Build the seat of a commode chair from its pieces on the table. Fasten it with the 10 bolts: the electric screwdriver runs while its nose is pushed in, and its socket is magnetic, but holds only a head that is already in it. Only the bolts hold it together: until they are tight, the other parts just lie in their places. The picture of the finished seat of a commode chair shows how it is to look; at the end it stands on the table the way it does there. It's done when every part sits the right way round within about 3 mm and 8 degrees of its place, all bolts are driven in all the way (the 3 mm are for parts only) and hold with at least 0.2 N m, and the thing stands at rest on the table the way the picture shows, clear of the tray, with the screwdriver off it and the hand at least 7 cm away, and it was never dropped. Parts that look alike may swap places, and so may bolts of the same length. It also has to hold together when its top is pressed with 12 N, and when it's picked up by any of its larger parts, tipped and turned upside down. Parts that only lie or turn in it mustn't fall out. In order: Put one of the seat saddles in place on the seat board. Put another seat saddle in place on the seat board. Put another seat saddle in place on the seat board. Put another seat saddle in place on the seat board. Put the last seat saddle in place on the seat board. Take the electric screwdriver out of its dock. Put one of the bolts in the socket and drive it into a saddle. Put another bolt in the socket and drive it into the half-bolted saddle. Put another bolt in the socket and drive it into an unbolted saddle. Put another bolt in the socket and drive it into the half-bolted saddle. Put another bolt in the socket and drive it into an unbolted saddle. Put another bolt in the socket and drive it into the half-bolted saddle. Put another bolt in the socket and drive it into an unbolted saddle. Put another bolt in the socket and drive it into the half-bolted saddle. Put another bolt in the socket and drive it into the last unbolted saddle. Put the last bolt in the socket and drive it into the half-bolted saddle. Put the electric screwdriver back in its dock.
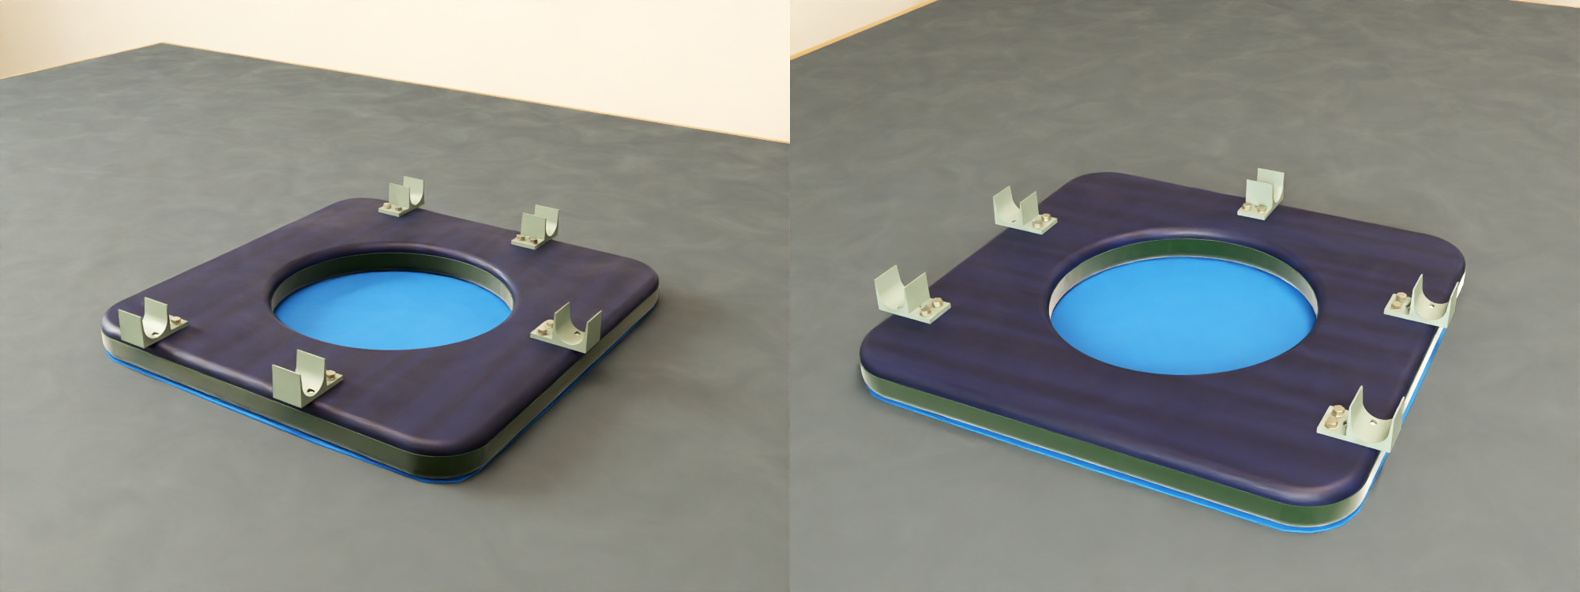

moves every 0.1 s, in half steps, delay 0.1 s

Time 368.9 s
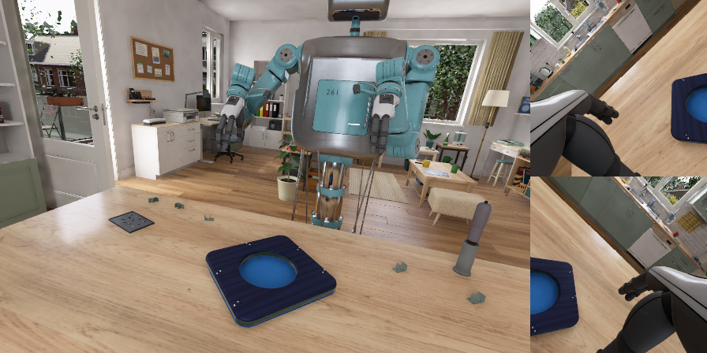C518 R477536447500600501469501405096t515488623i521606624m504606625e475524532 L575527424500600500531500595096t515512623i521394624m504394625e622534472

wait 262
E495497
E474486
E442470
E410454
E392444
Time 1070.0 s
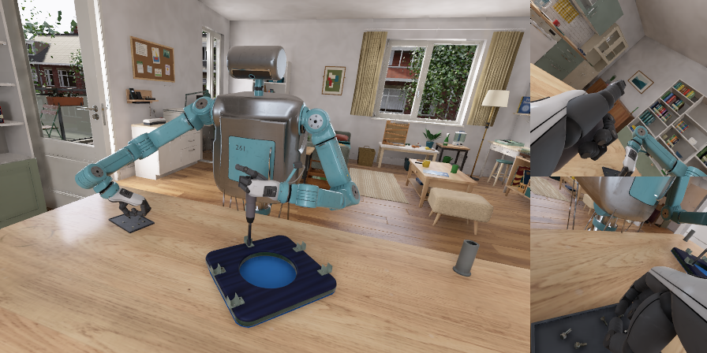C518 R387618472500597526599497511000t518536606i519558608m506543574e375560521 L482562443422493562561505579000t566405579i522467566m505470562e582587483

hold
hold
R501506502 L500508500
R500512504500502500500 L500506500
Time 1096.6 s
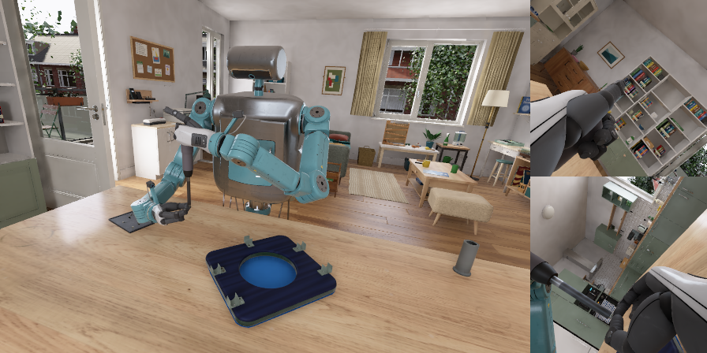C518 R451583426596474504504501400000t518539606i519552608m507544567e410589520 L441525440443491582582503557000t566405580i522467566m504470561e542568446

L501500497498490501500
L503500501498500501500
R500498500 L503500503499508498500
L503500503499512498500
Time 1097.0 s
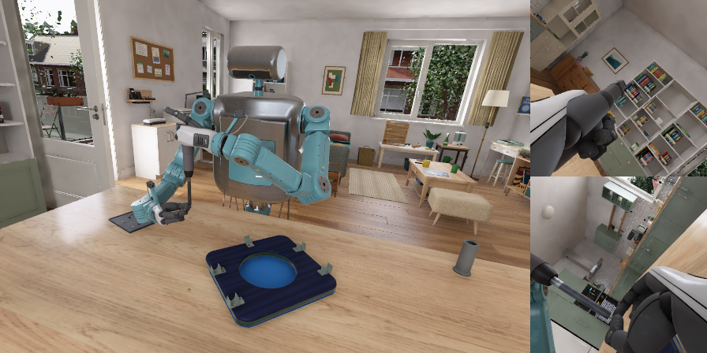C518 R451583426596474504504501400000t518539606i519552608m507544567e410589520 L441525440443491582582503557000t566405580i522467566m504470561e542568446

L503502503500514500500
L503502503500514500500
hold
L500500500500500500500
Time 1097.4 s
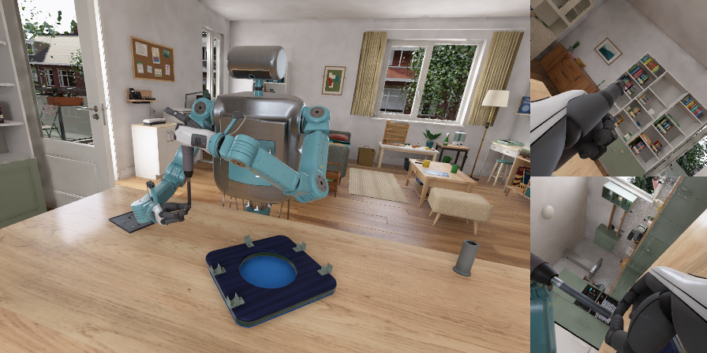C518 R451583426596474504504501400000t518539606i519552608m507544567e410589520 L442525440450491586586504550000t566405580i522467566m505470561e540567446

L499498498500494500500e512500497
L497496499500490500500
L497494499500492500500
L498492501
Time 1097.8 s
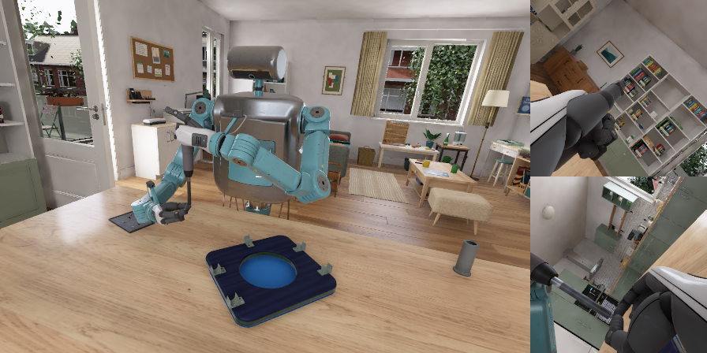C518 R451583426596474504504500400000t518539606i519552608m507544567e410589520 L441525440446491584584504555000t566405580i522467566m505470561e542567445

L498492501
hold
hold
hold
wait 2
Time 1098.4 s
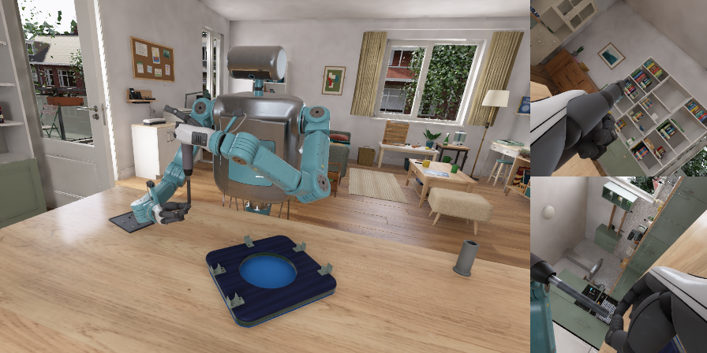C518 R451583426596474504504501400000t518539606i519552608m507544567e410589520 L441524440446490583584504555000t565405580i522467566m505470561e542567445

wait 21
L500494500
L500490500
L500486500
L501486502
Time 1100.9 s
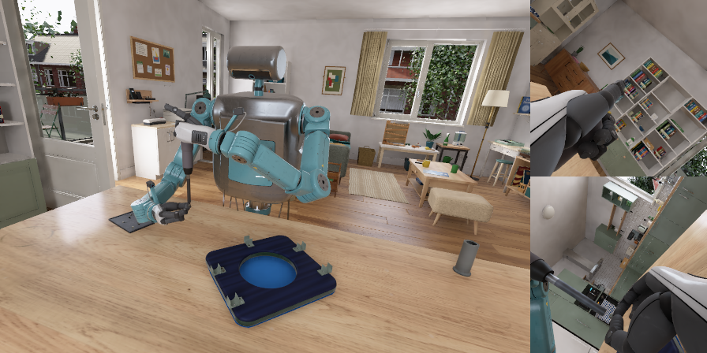C518 R451583426596474504504501400000t518539606i519552608m507544567e410589520 L441522440446490583584504555000t565405580i522467566m505470561e541566444

L501488502
hold
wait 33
Rt501503499
hold
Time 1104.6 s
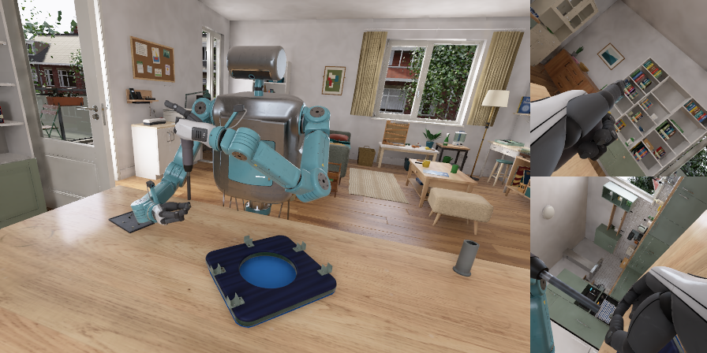C518 R451583426596474504504501400000t518539606i519552608m507544567e410589520 L441521440446490583584504555000t565405580i522467566m505470561e541566444

Rt501502499
hold
hold
hold
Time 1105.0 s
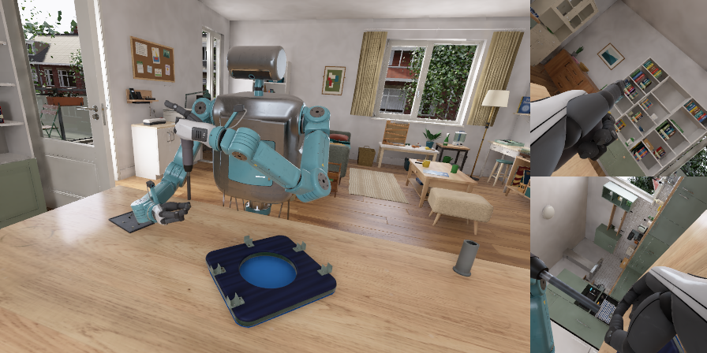C518 R451583426596474504504501400000t518539606i519552608m507544567e410589520 L441521440446490583584504555000t565405580i522467566m505470561e541566444

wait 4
L500500500
L501506497
L503512497
L501512497
L500510500
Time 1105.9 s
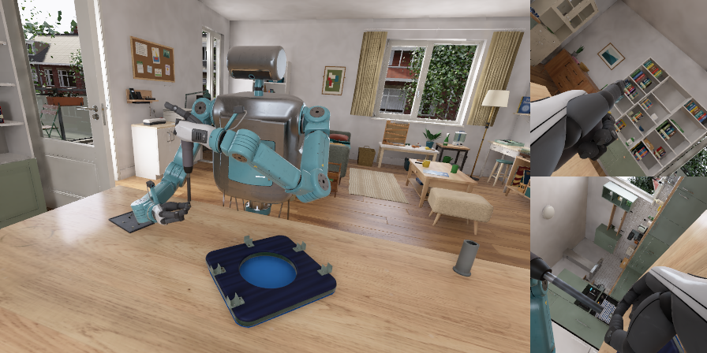C518 R451583426596474504504501400000t518539606i519552608m507544567e410589520 L441523440446490583584504555000t565405580i522467566m505470561e542567445

L501508502
L500506500
L500502500
L500502500
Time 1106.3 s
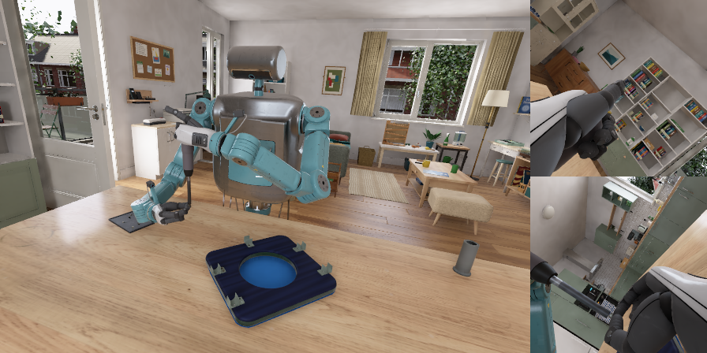C518 R451583426596474504504501400000t518539606i519552608m507544567e410589520 L441525440446490583584504555000t565405580i522467566m505470561e542567445

hold
hold
L499500498499494498500
L497502497499488498500
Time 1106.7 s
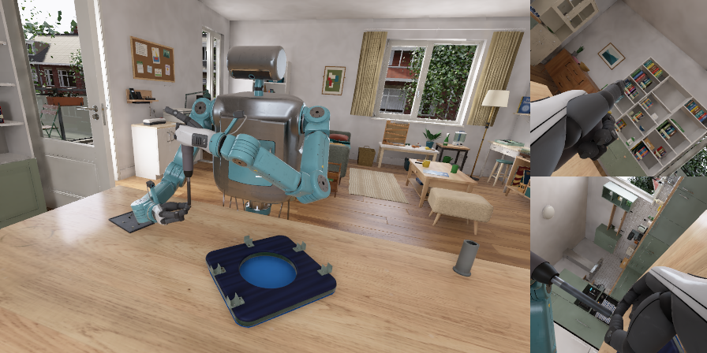C518 R451583426596474504504501400000t518539606i519552608m507544567e410589520 L441525439445490583583503556000t565405580i522467566m505470561e542568445

L495502498497486499500
L496500500497486499500
L498500501499496498500
L501500502500506500500
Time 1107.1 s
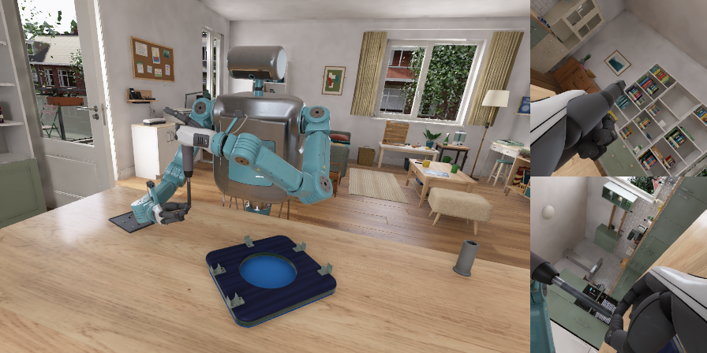C518 R451583426596474504504501400000t518539606i519552608m507544567e410589520 L440525439438491578578503562000t565405580i522467566m504470561e544568446

Rt500503498 L503500501500512500500
L503500503499514498500
L506500504499514498500
L506500504500514500500
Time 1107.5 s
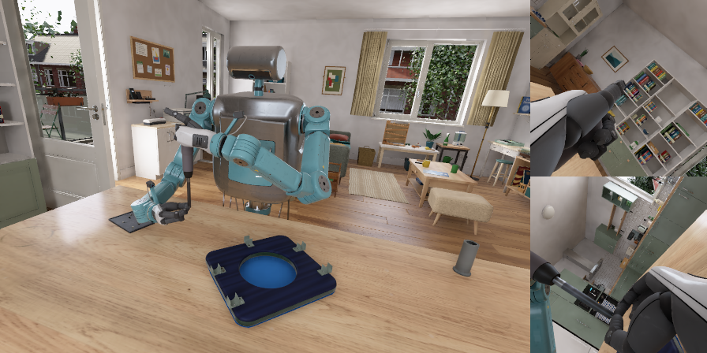C518 R451583426596474504504501400000t518539606i519552608m507544567e410589520 L441525439445491583583503556000t565405580i522467566m505470561e542567445

L503500503498506501500
L500500500498496501500
L497496499500490500500
L497494497499490498500
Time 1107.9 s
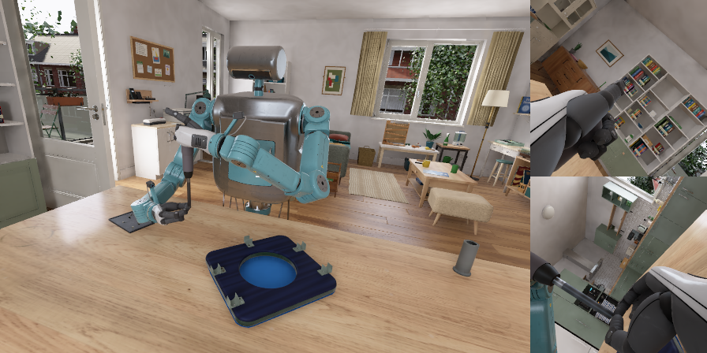C518 R451583426596474504504501400000t518539606i519552608m507544567e410589520 L441526440447490584584504554000t565405580i522467566m505470561e542568446

L497490499499494498500
L499490498
hold
L500496500
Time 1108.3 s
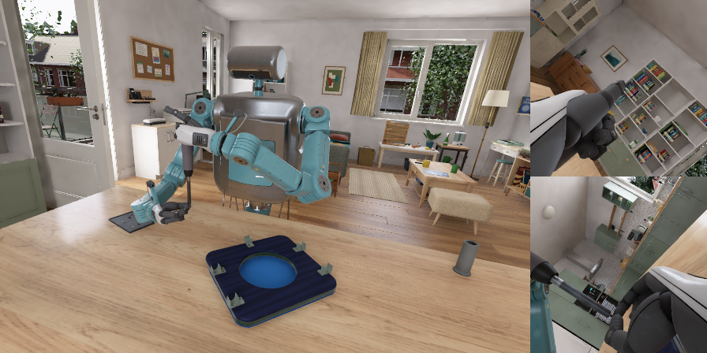C518 R451583426596474504504501400000t518539606i519552608m507544567e410589520 L441524439443490582582503557000t565405580i521467566m504470561e542567445

hold
hold
hold
hold
Rt501502499
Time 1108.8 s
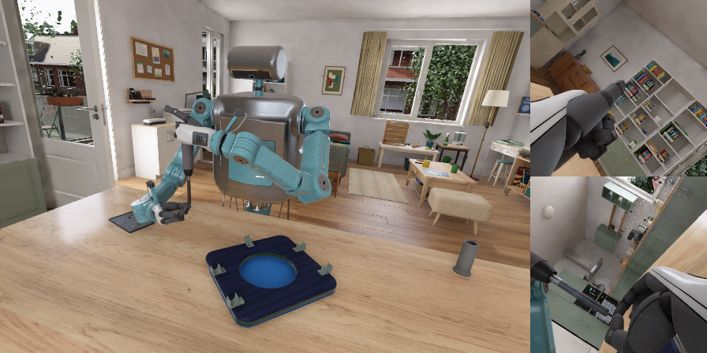C518 R451583426596474504504501400000t518541605i519552608m507544567e410589520 L441524439443490582582503557000t565405580i521467566m504470561e542567445

Rt500501500i501497498
hold
hold
Ri500498499
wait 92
Rt500499500i500500499m500500501
Rt500497501i500504500m500500502
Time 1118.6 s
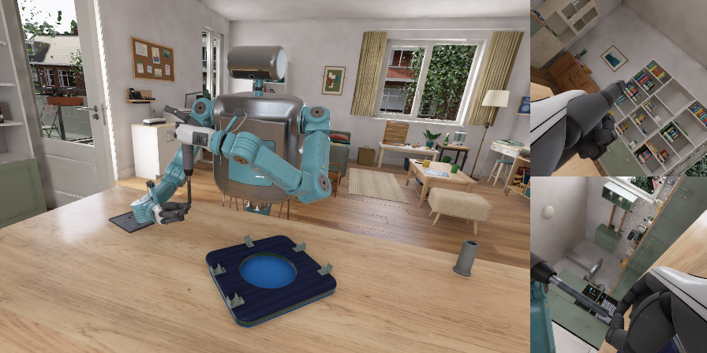C518 R451583426596474504504501400000t518540605i519551608m507544568e410589520 L441524439443490582582503557000t565405580i521467566m504470561e542567445

Rt500495501i499507500m499501504
Rt500495501i499507500m499501504
Rm500500502
Rm500500502
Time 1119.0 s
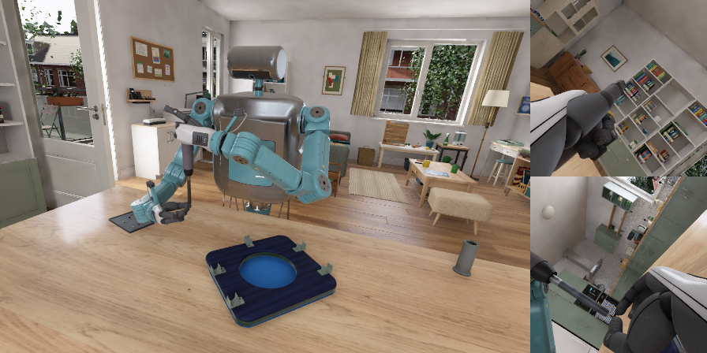C518 R451583426596474504504501400001t518535606i518559608m506544572e410589520 L441524439443490582582503557000t565405580i521467566m504470561e542567445

hold
Rm500500502
R500502500
R498502501m500499501 L500498500
R489504500499500503500 L500492500
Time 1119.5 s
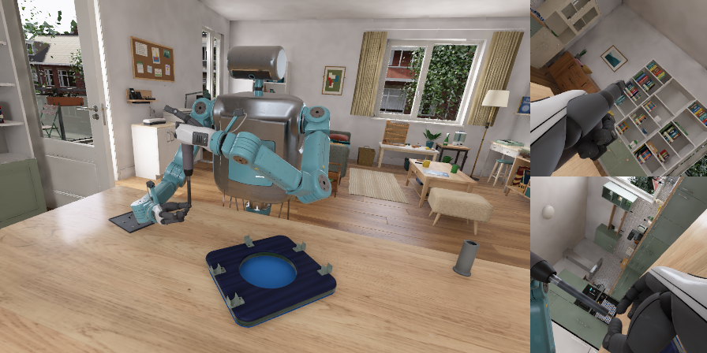C518 R451583426596474504504500400002t518535606i518560608m506544574e410589520 L441524439443490582582503557000t565405580i521467566m504470561e542567445

R480508500500500504500t500501500i500499500 L500488500
R469514503499498513500t500502499i500498499m500500499 L503488501498498501500
R461516506497496528500t500502499m500500497 L504496500498496501500
R456514510495494548500m500500497e433466501 L510514502499492498500
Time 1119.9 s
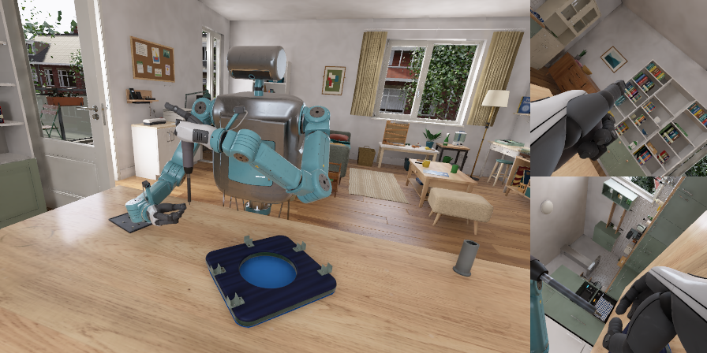C518 R444587427599488506506500400000t518536606i518558607m506543572e405586519 L441523439442490581581504559000t565405580i521467566m504470561e543567445

R456510515495492563500i500499500m500500497 L519532505499490498500
R459508520493490573500m500500497 L540540506499488498500
R460508524490490577500t500501500m500500497 L560536508498486501500e577530525
R460508524488488577500t500499501i500501501m500500502 L581524510498488501500
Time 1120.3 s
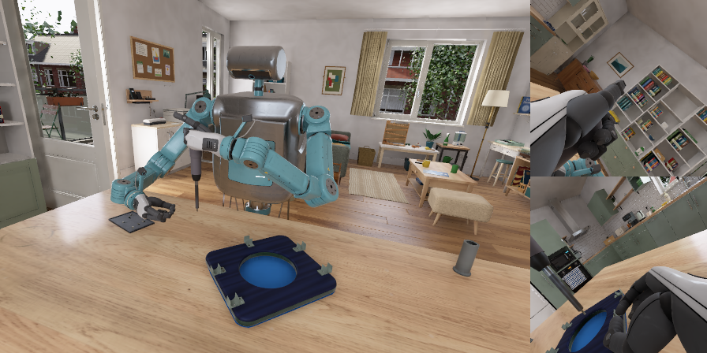C518 R436591431593534511512499401000t518537605i519557607m506544569e389576522 L449530440435491575576504565000t565405580i521467566m504470561e554573449

R462510523487488575500m500501504 L597512512497490499500
R459512522485482570500 L605504511499492498500
R456516524482472564500m500500502 L606502512500494500500
R450520524480458555500m500500502 L597510512500494500500
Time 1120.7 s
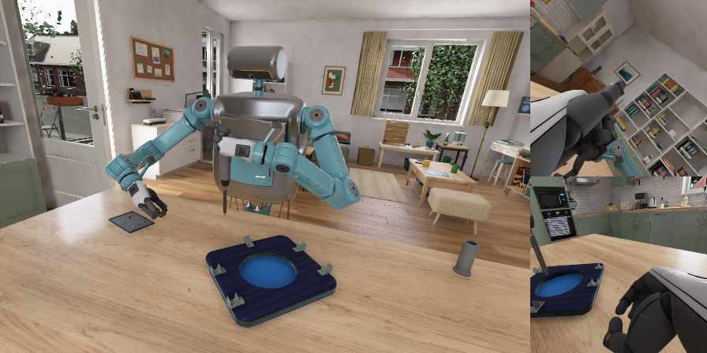C518 R426595436562577515527498404000t518536606i519558608m506544573e379566523 L470532442430491570570504571000t565405580i521467565m504470561e575575457

R444524527481446546500 L585522509497492499500
R439526529481438537500m500500501 L564542507497490499500
R438528532479434531500 L544560505500490500500
R438530532481428521500 L526570504500490500500
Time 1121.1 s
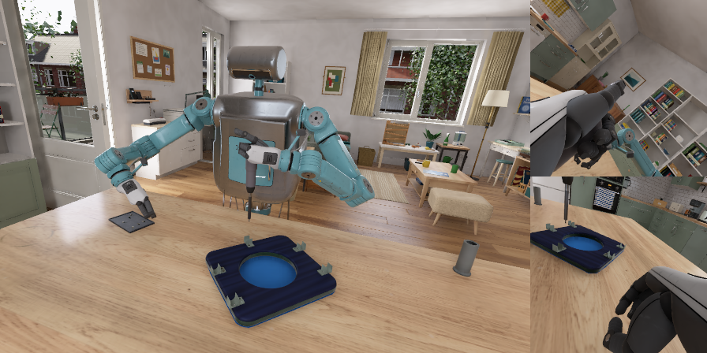C518 R412601442529593521565497424000t518536606i519558608m506544574e376562520 L484540444424491565565504576000t565405580i521467565m504470561e589577470

R439530529484426514500 L512570503498492501500
R440528528490424507500 L505560502
R441528530497422503500 L503546501499498498500
R446530530501424502500 L502532499
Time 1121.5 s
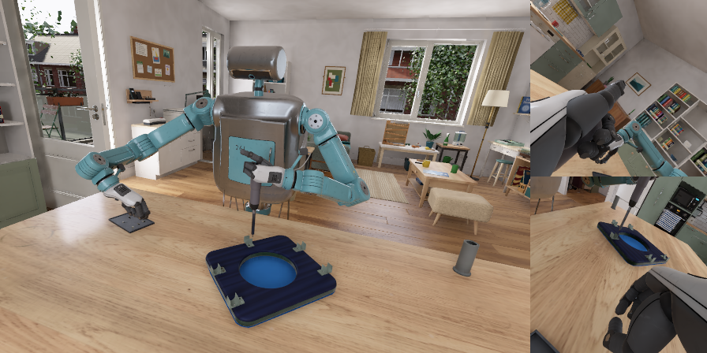C518 R398607449511597523595497470000t518536606i519558608m506544574e378559511 L486553444422491561561504579000t565405580i521467565m504470561e589582480

R451534528501432502500 L500520500
R463536525501450502500 L500508500
R476538519501468502500
R489532514501482502500 L500500500
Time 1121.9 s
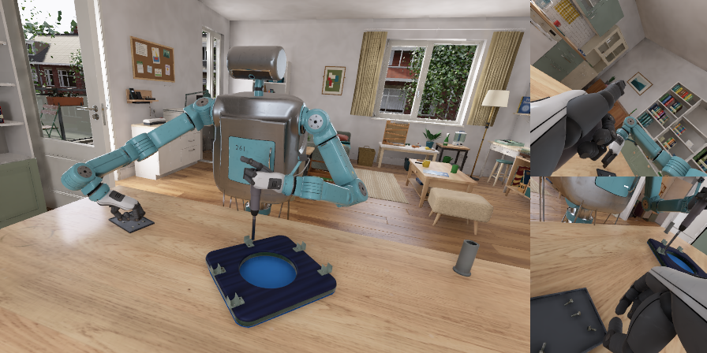C518 R389616455501597526600497508000t518536606i519558608m506544574e383557503 L486556444421491561561504579000t565405580i521467565m504470561e588583481

R499522507
R502514504
hold
hold
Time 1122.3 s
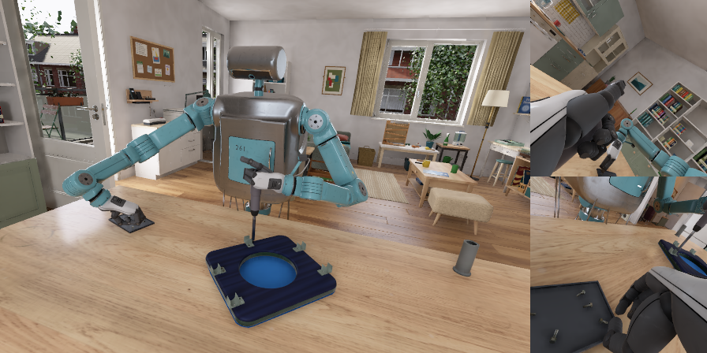C518 R389618455500597526599497510000t518536606i519558608m506544574e384558502 L486556444422491561561504579000t565405580i521467565m504470561e588583481

hold
hold
hold
hold
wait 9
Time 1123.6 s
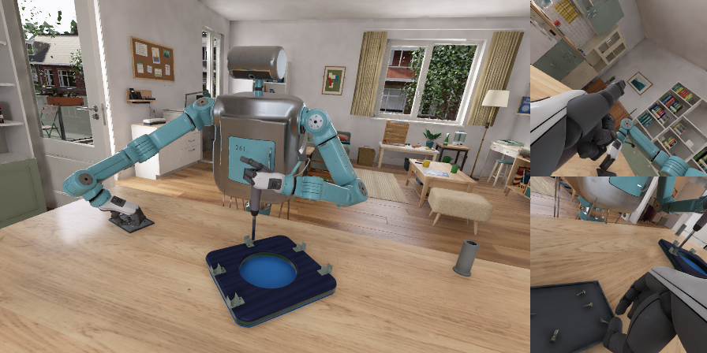C518 R389618455500597526599497510000t518536606i519558608m506544574e384558502 L486556444422491561561504579000t565405580i521467565m504470561e588583481

hold
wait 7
L499500503
L497502503
L496504502
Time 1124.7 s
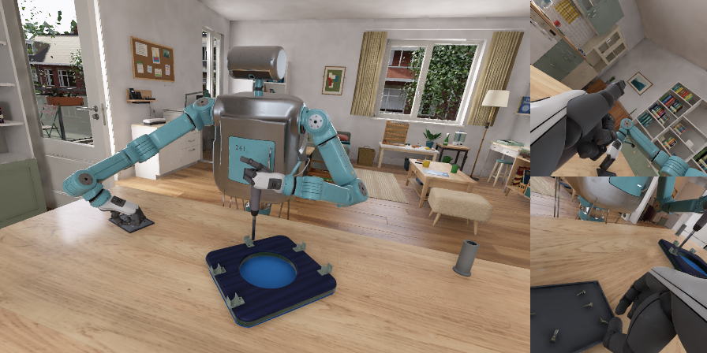C518 R389618455500597526599497510000t518536606i519558608m506544574e384558502 L485556444422491561561504579000t565405580i521467565m504470561e588583481

L498504501
L500504500
L500504500
L499504498
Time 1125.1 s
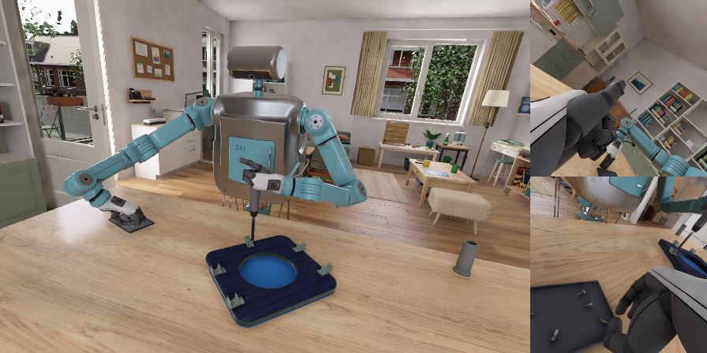C518 R390618455500597526599497510000t518536606i519558608m506544574e384558502 L485557444421491561561504579000t565405580i521467565m504470561e588584482

hold
L500502500
L500504500
L500506500
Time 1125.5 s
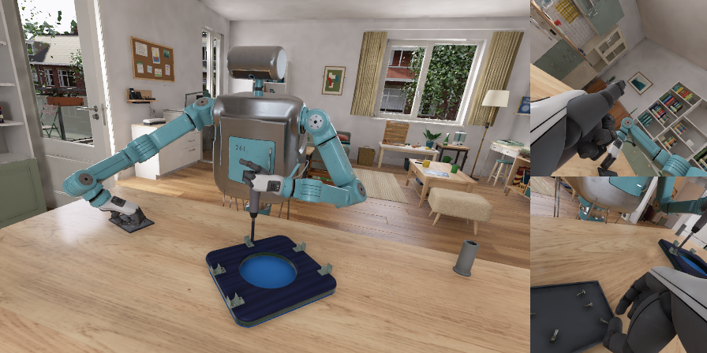C518 R389618455500597526599497510000t518536606i519558608m506544574e384558502 L485558444422491561561504579000t565405580i522467565m504470561e587584482

L500498500
hold
hold
hold
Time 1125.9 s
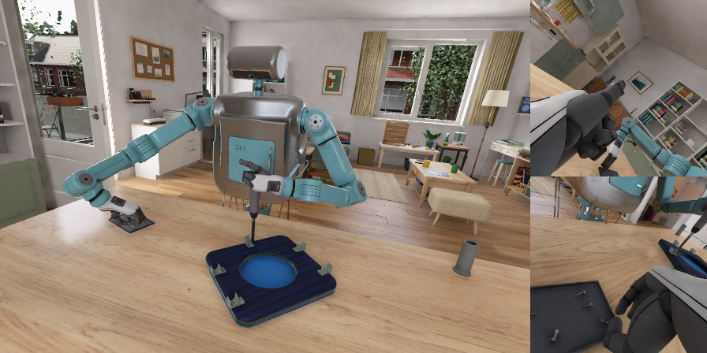C518 R389618455500597526599497510000t518536606i519558608m506544574e384558502 L485558444421491561561504579000t565405580i522467565m505470561e587584482

hold
L500500500
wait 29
L500496500
L502494499
L503492501
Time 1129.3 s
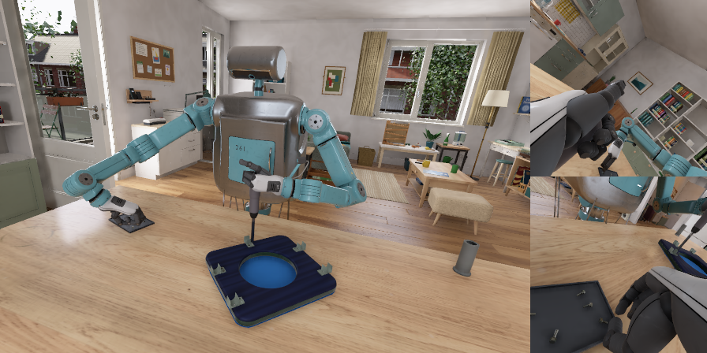C518 R389618455500597526599497510000t518536606i519558608m506544574e384558502 L485557444422491561561504579000t565405580i522467565m505470561e588584482

L501496502
L500500500
L499504498
L500504500
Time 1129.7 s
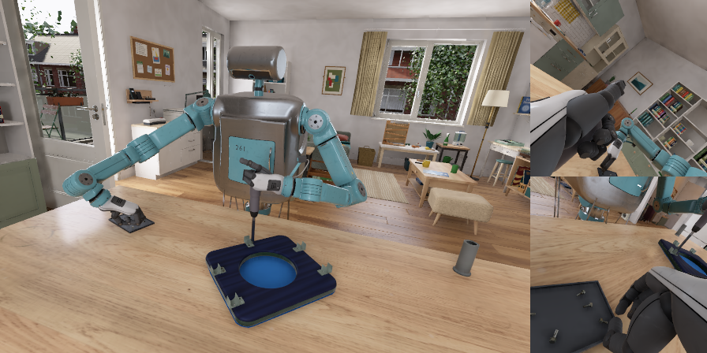C518 R389618455500597526599497510000t518536606i519558608m506544574e384558502 L485557444421491561561504579000t565405580i522467565m505470561e588584482

L500506500
L500506500
L500498500
hold
